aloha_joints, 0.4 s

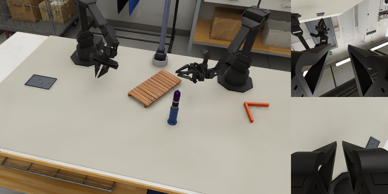R joints 49 5 112 -29 73 35, 345 -287 102, 26 -40 -88, 36 -80 47, 11. L joints 35 0 141 138 59 10, 333 134 196, 34 -94 1, 91 33 26, 36. Camera 1261 138 887, -72 -12 -69, -21 98 4
[0.617, 0.005, 2.455, 2.415, 1.033, 0.170, 0.54, 0.851, 0.094, 1.962, -0.499, 1.276, 0.608, 0.17]

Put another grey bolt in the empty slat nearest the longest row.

[0.617, 0.005, 2.455, 2.415, 1.033, 0.170, 0.54, 0.773, 0.080, 1.983, -0.484, 1.299, 0.803, 0.18]
